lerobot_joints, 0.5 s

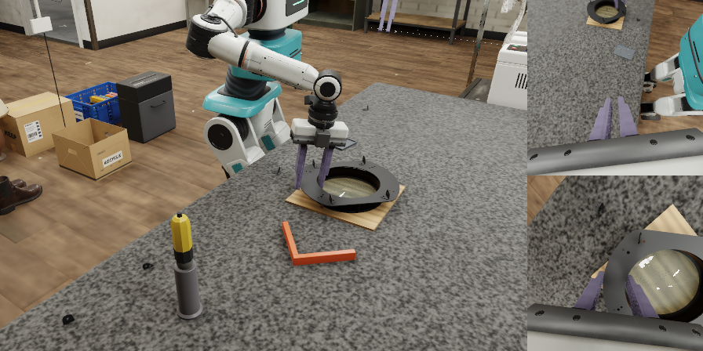R joints 82 80 -100 94 -96 79 -106, 375 -512 799, -10 -7 -99, 85 51 -13, 48. L joints 104 67 -86 112 -58 81 -32, 399 188 1047, -1 -50 -86, -98 -15 9, 14. Torso joints 338. Base. Camera 679 -1491 1400, -35 80 -49, 92 40 0
{"right_j1.pos": 81.7, "right_j2.pos": 80.1, "right_j3.pos": -99.7, "right_j4.pos": 93.7, "right_j5.pos": -95.6, "right_j6.pos": 78.8, "right_j7.pos": -106.1, "right_grip.pos": 37, "left_j1.pos": 104.3, "left_j2.pos": 66.8, "left_j3.pos": -86.5, "left_j4.pos": 112.3, "left_j5.pos": -57.9, "left_j6.pos": 80.6, "left_j7.pos": -32.3, "left_grip.pos": 11, "t1.pos": 337.8, "forward.pos": 0.0, "left.pos": 0.0, "turn_left.pos": 0.0}

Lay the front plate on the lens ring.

{"right_j1.pos": 81.2, "right_j2.pos": 80.5, "right_j3.pos": -99.8, "right_j4.pos": 93.9, "right_j5.pos": -95.5, "right_j6.pos": 77.5, "right_j7.pos": -106.3, "right_grip.pos": 30, "left_j1.pos": 104.3, "left_j2.pos": 66.8, "left_j3.pos": -86.5, "left_j4.pos": 112.3, "left_j5.pos": -57.9, "left_j6.pos": 80.6, "left_j7.pos": -32.3, "left_grip.pos": 11, "t1.pos": 337.8, "forward.pos": 0.0, "left.pos": 0.0, "turn_left.pos": 0.0}
